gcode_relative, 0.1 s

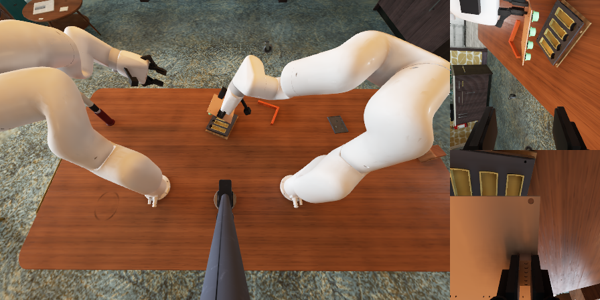R 379 17 169, -6 43 -90, -96 21 17, 9. L 482 289 284, 1 -86 -51, -19 50 -85, 52. Camera -100 0 786, 42 0 -91, 0 -100 0

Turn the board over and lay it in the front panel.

T1 G91 G1 X0.5 Y5.5 Z-5.9 A-6.6 B0.8 C-1.1 S0.3
T2 G91 G1 X2.0 Y22.5 Z1.8 A3.6 B1.1 C0.8 S51.0
